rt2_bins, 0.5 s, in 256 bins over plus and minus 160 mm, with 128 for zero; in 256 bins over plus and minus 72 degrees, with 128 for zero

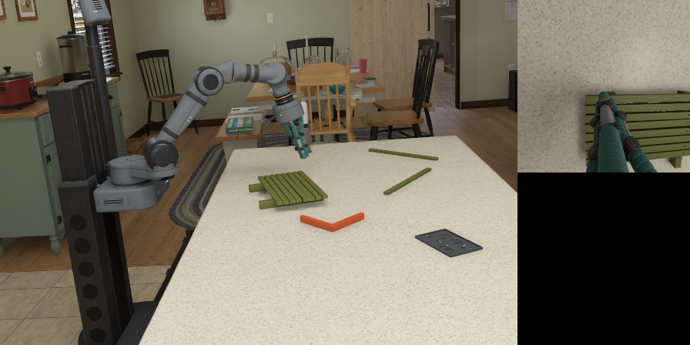R 667 86 100, 26 2 -97, 85 -49 22, 3. Base. Camera 727 -1997 631, -10 96 -27, 99 8 -8

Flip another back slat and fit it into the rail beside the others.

0 128 128 128 128 128 128 242 127 244 128
